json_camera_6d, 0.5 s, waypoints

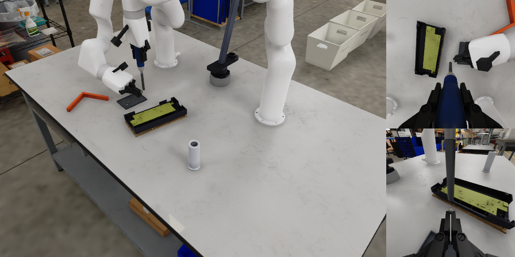R -246 -160 1316, 86 51 -6, -41 61 -68, 2. L -209 -290 1181, 0 75 66, -72 -46 52, 34. Camera 818, 0 -75 -66
{"right": {"position": [-0.246, -0.160, 1.316], "rotation": [0.312, -0.610, -0.728, -0.409, 0.605, -0.683], "gripper": 0.002}, "left": {"position": [-0.209, -0.290, 1.181], "rotation": [-0.698, 0.470, -0.541, -0.716, -0.462, 0.523], "gripper": 0.034}}

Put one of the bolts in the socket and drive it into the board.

{"right": {"position": [-0.239, -0.157, 1.315], "rotation": [0.314, -0.607, -0.730, -0.411, 0.606, -0.681], "gripper": 0.000}, "left": {"position": [-0.208, -0.291, 1.179], "rotation": [-0.698, 0.470, -0.541, -0.716, -0.462, 0.523], "gripper": 0.000}}
